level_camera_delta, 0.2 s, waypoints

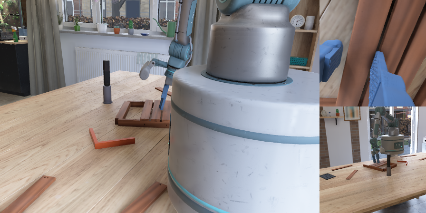R 27 359 1075, -24 97 1, -97 -24 4, 42. Base. Camera 405, 1 32 95, 100 -3 0

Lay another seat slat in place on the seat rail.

R500494499500500500500 B500500500
